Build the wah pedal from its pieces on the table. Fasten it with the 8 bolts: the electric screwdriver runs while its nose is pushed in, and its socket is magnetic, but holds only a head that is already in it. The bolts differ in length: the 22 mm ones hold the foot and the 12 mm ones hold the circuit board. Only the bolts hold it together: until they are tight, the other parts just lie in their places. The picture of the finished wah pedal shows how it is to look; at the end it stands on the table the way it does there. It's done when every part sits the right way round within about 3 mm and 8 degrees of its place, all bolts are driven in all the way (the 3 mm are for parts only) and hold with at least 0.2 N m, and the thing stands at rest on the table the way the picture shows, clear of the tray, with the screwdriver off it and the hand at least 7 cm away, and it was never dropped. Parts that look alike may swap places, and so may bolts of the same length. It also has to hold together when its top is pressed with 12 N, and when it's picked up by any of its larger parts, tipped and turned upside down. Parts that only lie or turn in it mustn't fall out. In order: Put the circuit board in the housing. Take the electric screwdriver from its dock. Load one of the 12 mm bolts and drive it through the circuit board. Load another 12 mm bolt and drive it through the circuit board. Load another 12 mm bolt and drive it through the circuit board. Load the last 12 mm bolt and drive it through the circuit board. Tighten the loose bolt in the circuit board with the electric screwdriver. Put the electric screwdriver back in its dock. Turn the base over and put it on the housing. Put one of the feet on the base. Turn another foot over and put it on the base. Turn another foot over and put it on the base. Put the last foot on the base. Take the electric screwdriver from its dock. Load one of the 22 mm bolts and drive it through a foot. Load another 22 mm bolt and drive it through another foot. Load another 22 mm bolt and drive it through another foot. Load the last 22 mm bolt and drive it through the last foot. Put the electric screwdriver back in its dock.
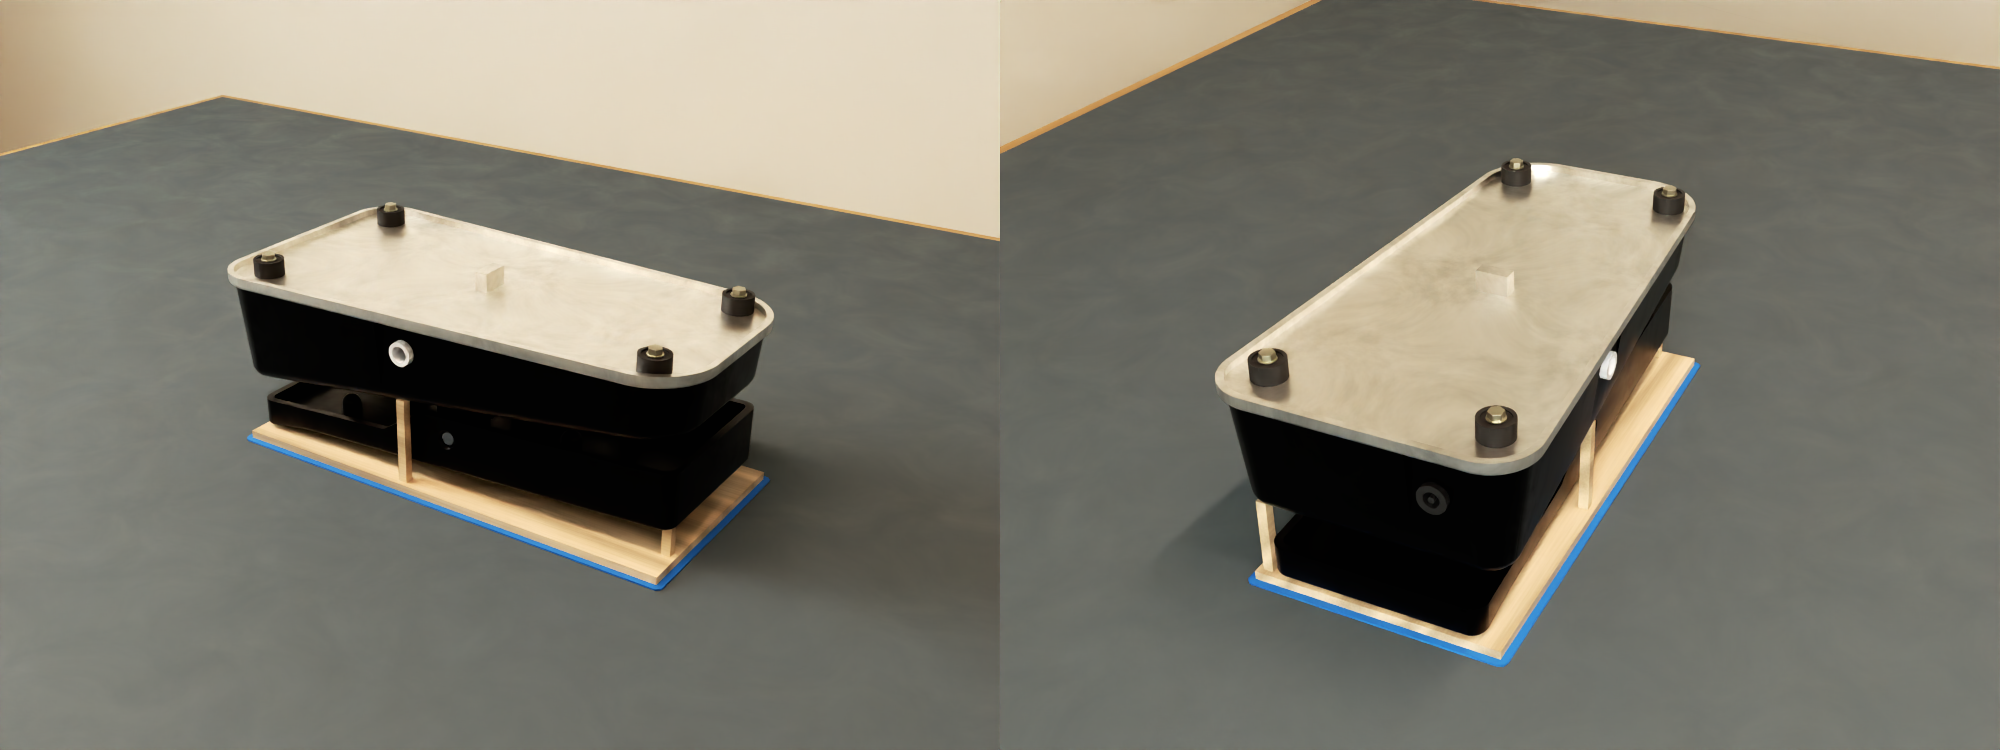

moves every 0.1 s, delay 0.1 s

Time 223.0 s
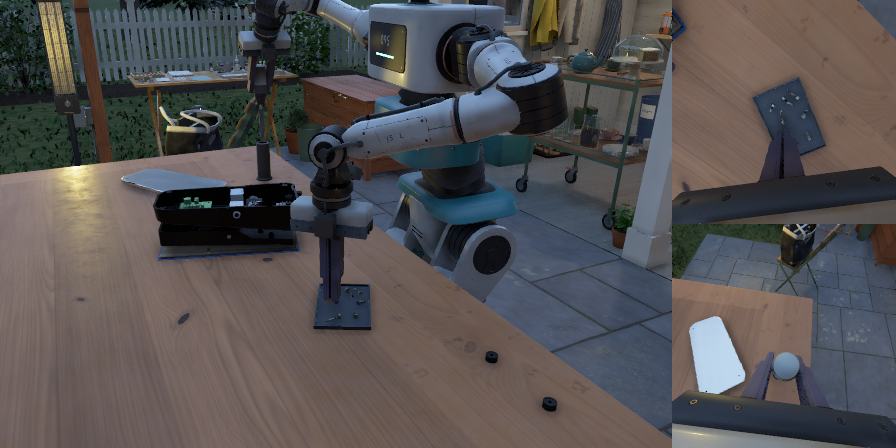C522 R446567657479586546591500542037e486508696 L498626465500600499595500469003e568537446

hold
L500500500
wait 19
R500499496500498500500 L498499500499502502500
R500499491501495500500 L494498501497504504500
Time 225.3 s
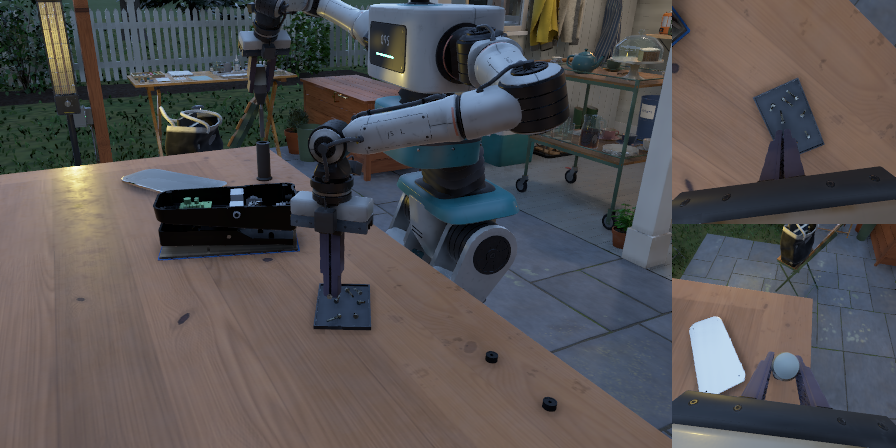C522 R446567657479586546591500542037e486508696 L498624465500600499595500469003e568536446

R499498483501491500500 L489496503495506506500
R499497475502488499500 L484494506492508509500
R499497465502484499500 L478492510489512513500
R499497455502480500500 L472490513487515515500
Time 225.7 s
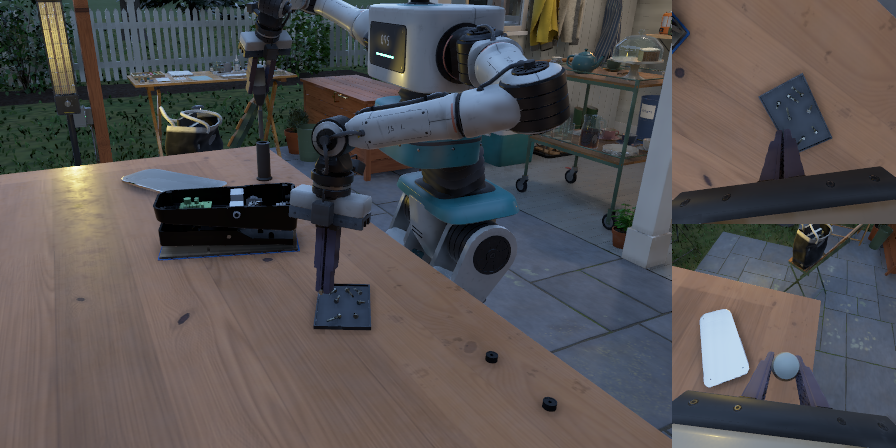C522 R446567650474586545585499552037e483505692 L494622467491599492592506461003e568536446

R500496449503478499500e482479465 L469488517485516517500
R501495447502478499500 L468485521484517519500
R502494446502478499500 L469484526484517520500
R503493447501478499500 L471483529484516520500
